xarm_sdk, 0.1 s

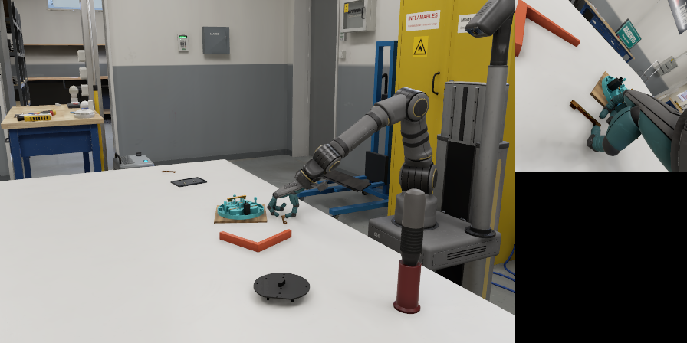R 551 -9 1, 11 -5 -99, 89 -44 12, 8, tips 15 24 92, 15 54 92, 5 37 62. Base. Camera 1134 1141 448, -39 -89 -23, -91 41 -1
arm.set_servo_cartesian([551.4, -9.3, 0.8, 173.2, -0.1, 63.9])
arm.set_gripper_position(88)
arm.move_thumb(14.6, 24.2, 91.7)
arm.move_index(15.0, 53.5, 91.8)
arm.move_middle(5.0, 36.8, 62.5)
base.move(0.0, 0.0, 0.0)

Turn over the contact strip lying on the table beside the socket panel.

arm.set_servo_cartesian([554.0, -10.2, 3.6, 173.1, -0.1, 63.9])
arm.set_gripper_position(85)
arm.move_thumb(14.7, 25.2, 90.6)
arm.move_index(15.0, 53.6, 91.9)
arm.move_middle(5.2, 36.6, 61.9)
